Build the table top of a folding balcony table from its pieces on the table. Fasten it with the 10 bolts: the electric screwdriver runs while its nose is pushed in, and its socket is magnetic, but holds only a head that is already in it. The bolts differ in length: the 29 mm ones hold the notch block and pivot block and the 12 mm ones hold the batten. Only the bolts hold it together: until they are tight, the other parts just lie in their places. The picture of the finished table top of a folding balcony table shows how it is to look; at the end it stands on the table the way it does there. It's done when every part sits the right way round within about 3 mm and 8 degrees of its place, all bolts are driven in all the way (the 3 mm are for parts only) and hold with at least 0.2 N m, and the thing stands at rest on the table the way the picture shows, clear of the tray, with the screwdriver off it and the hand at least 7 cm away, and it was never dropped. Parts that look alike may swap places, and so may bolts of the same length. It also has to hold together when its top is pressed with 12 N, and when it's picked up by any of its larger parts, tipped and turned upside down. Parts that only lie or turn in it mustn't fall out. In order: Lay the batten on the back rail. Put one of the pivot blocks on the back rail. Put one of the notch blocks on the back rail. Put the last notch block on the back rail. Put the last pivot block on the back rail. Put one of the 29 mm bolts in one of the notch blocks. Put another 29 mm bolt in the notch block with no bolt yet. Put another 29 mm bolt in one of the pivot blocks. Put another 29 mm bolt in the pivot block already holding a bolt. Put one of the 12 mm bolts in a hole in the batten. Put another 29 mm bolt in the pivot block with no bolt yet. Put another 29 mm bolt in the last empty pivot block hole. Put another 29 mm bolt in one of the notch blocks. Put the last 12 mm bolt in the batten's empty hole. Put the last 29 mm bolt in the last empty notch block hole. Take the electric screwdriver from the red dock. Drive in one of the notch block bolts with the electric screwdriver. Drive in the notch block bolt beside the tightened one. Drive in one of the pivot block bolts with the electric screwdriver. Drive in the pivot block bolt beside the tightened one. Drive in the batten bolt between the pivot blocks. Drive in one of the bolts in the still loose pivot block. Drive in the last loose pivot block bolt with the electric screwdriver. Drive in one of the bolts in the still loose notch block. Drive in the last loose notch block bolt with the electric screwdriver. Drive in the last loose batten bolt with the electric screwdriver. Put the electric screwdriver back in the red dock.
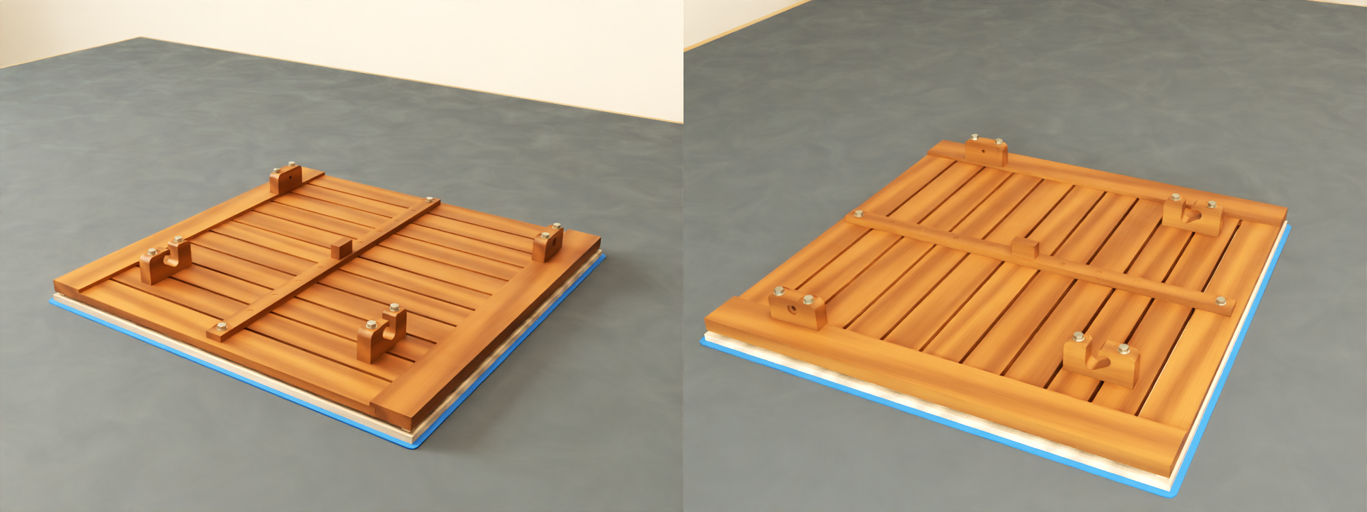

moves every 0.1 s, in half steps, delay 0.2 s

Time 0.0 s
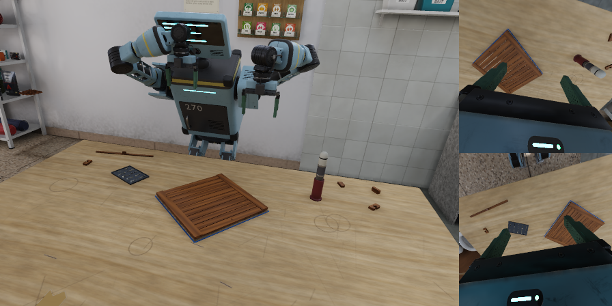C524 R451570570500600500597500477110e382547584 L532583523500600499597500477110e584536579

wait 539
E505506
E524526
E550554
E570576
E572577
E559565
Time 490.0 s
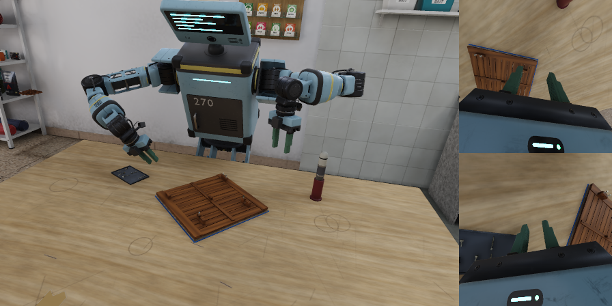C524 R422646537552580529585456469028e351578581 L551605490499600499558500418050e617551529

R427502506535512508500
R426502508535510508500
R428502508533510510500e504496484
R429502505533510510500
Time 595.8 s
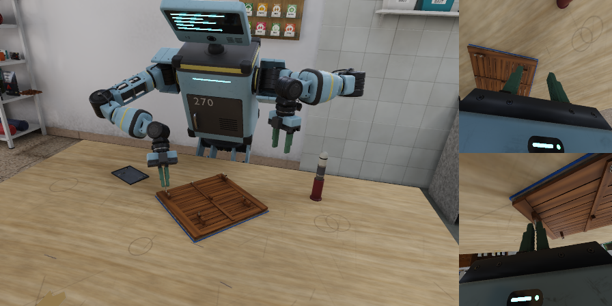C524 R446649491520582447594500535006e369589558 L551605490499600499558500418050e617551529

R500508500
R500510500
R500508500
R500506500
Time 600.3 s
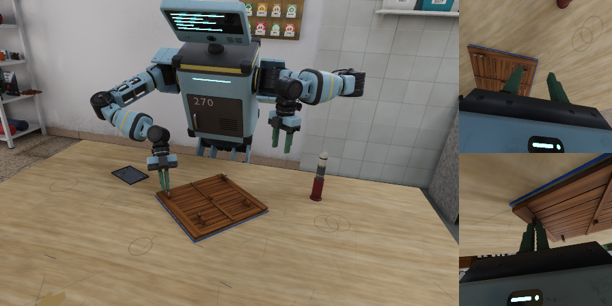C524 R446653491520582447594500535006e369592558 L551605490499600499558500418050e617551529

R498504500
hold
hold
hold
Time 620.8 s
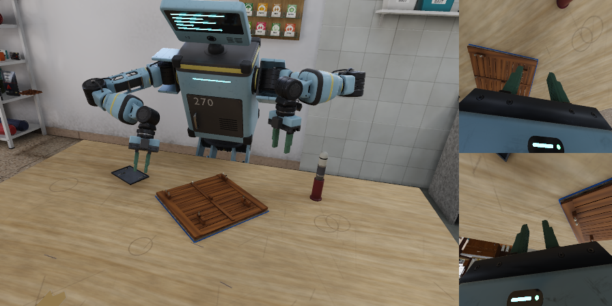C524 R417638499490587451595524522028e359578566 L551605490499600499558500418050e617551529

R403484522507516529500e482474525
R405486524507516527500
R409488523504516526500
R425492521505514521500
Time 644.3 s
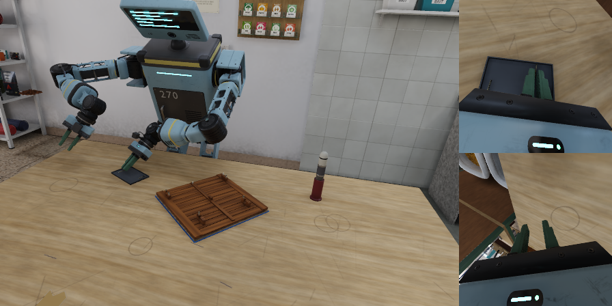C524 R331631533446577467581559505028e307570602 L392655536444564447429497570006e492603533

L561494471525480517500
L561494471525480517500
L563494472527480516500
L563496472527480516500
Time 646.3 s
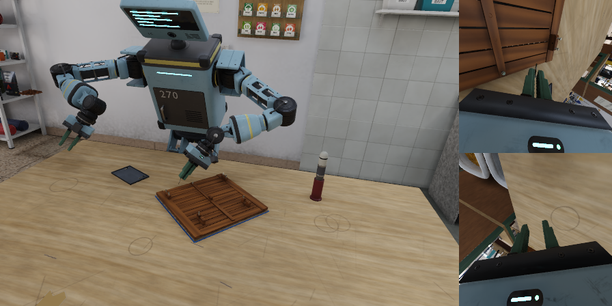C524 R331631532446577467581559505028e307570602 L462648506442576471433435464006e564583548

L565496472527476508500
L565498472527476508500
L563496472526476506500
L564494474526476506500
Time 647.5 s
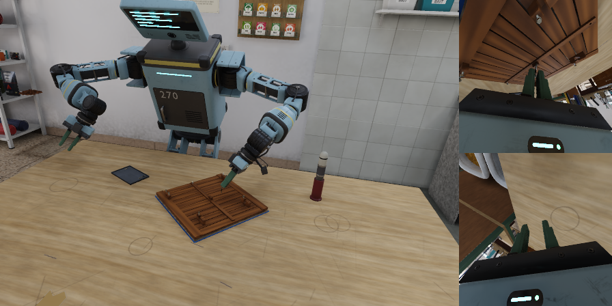C524 R331631532446577467581559505028e307571602 L505644487442580486479468408006e574573557

L562498475527476502500
L559496473525476502500
L552498477521478501500
L541506482516484500500
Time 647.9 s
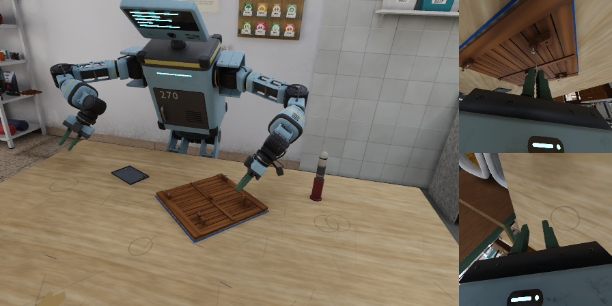C524 R331631532446577467581559505028e307570602 L519643482442581492497488401006e573574555

L526512489510490500500
L511518495
L504514499
L500506500
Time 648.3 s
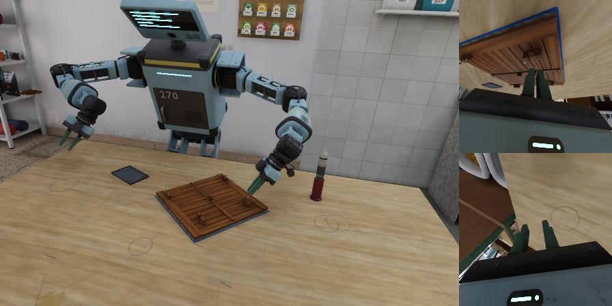C524 R331631532446577467581559505028e307571602 L526645479443582494508498400006e571575553

hold
hold
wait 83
L500504502
L501506504
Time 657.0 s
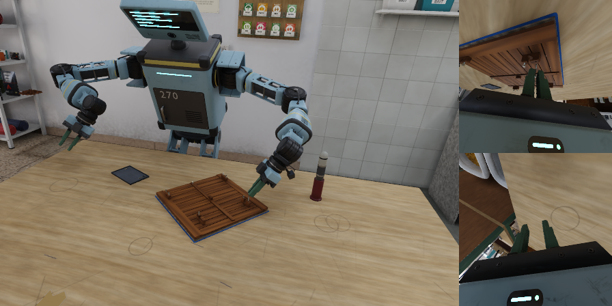C524 R331631532446577467581559505028e307571602 L526646479443582494508498400006e571576553

L501506504
hold
L500502500
hold
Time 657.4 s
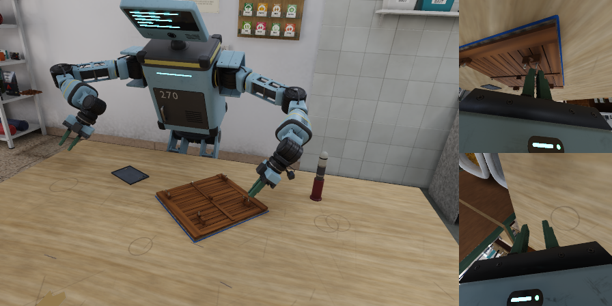C524 R331631532446577467581559505028e307571602 L526647479443582494508498400006e571576553

L500502500
L500502498
L500502498
L500502500e497494497
hold
L500502500
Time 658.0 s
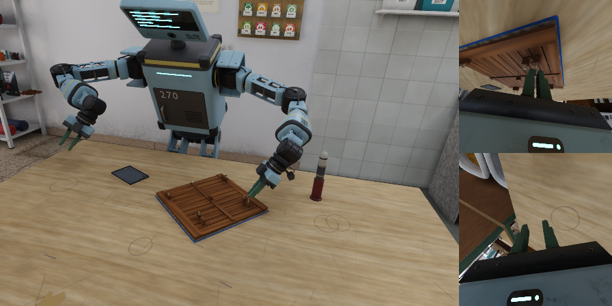C524 R331631532446577467581559505028e307570602 L526648479443582494508498400006e571576553

L500506502
L500504500
L500508500
L500510500
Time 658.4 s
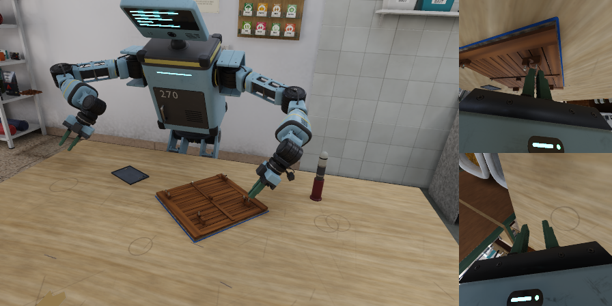C524 R331632532445577467581559505028e307570602 L526648479443582494508498400006e571576553

L500510500
L500510500
L500508500
L500508498
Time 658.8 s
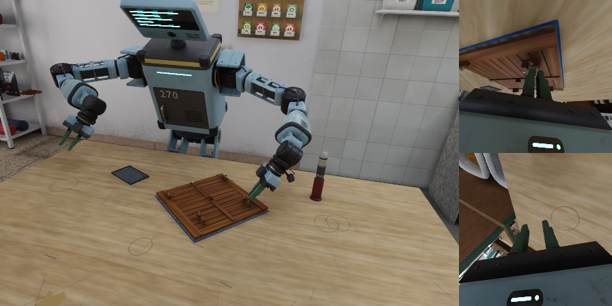C524 R331631532446577467581559505028e307570602 L527650479443582494508498400006e570577552

L500508498
L500508500
L500506500
hold
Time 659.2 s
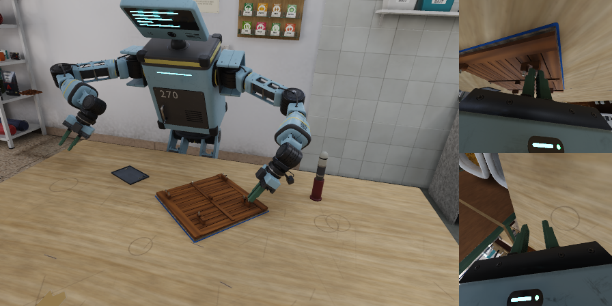C524 R331631532446577467581559505028e307570602 L526652479443582494507498400006e569577552

L500502500
L500504500
hold
hold
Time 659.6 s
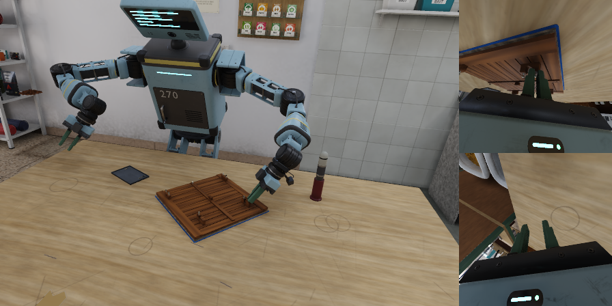C524 R331631532446577467581559505028e307570602 L526653479443582494508498400006e569578552

hold
hold
L500506500
hold
L500500500
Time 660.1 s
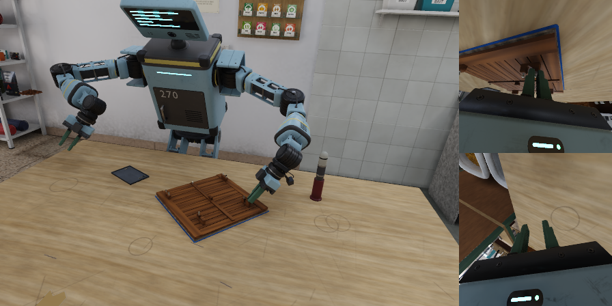C524 R331631533446577467581559505028e307570602 L526653479443582494508498400006e569578552

hold
hold
hold
hold
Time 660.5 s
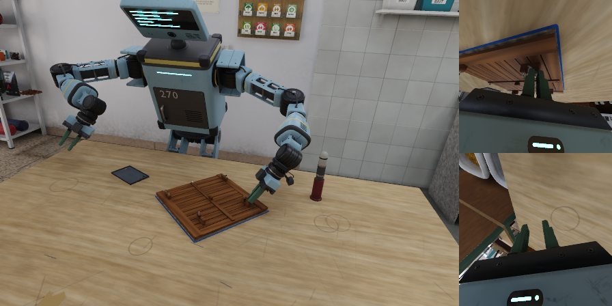C524 R331631532446577467581559505028e307570602 L526653479443582494508498400006e569578552

hold
hold
hold
hold
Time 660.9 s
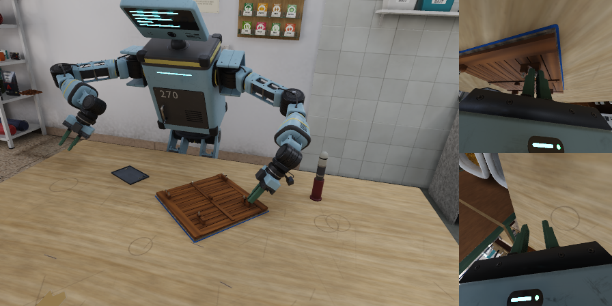C524 R331631532445577467581559505028e307570602 L526653479443582494508498400006e569578552

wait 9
L500498500
L500496500
hold
L500500502
L500502502
L500504502
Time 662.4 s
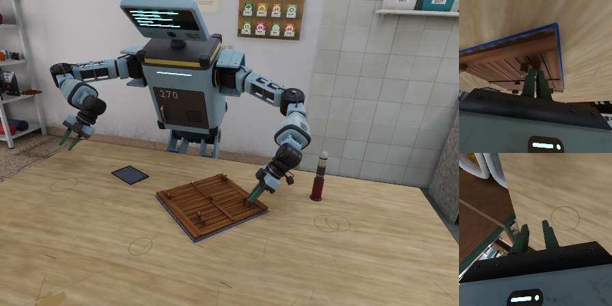C524 R331631532446577467581559505028e307570602 L526652479443582494507498400006e569578552

hold
L500502500
L500502500
L500504500
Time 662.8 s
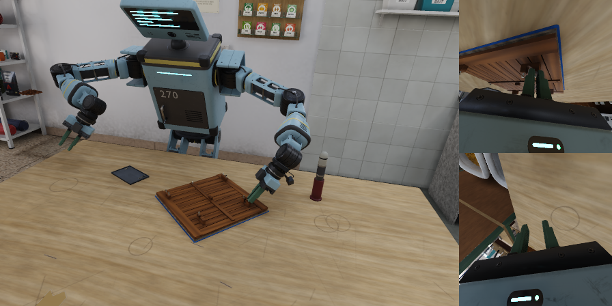C524 R331631532446577467581559505028e307570602 L526653479443582494508498400006e569578552

hold
L498506500
hold
L500500500
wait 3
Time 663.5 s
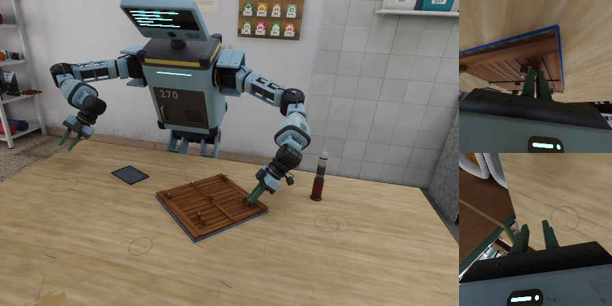C524 R331631532446577467581559505028e307570602 L526653479443582494508498400006e569578552

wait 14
L500500500500500500514
L498500500500500500505
hold
L500500500500500500494
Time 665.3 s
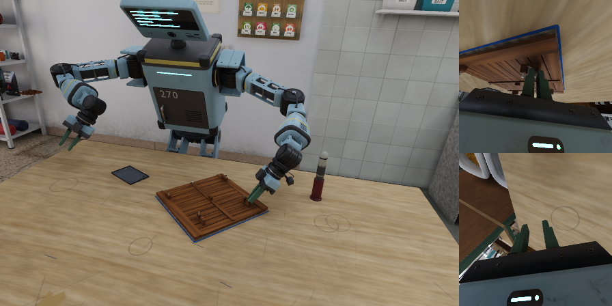C524 R331631532445577467581559505028e307570602 L526653479443582494508498400019e569578552

hold
L502494500
L504486501500500500504
L506472501
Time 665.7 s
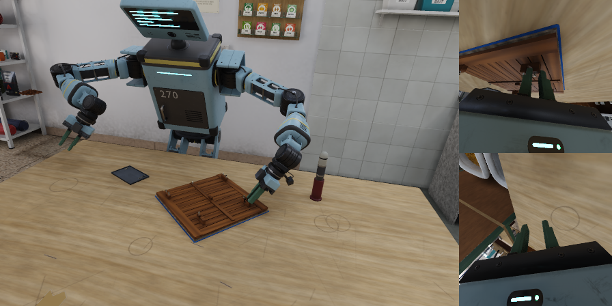C524 R331631532446577467581559505028e307570602 L526653479443582494507498400014e569578552

L508462500500500500510
L508466500
L504478499
L502488500
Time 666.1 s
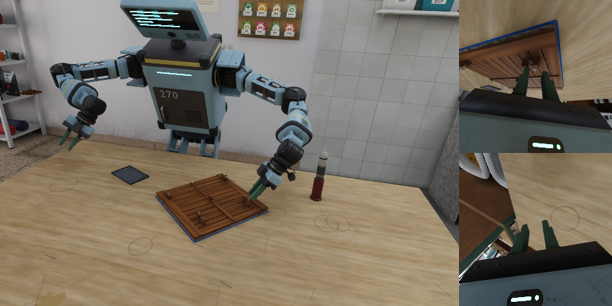C524 R331631532445577467581559505028e307570602 L528646479443582494508498400028e572575554

L500496500
hold
hold
hold
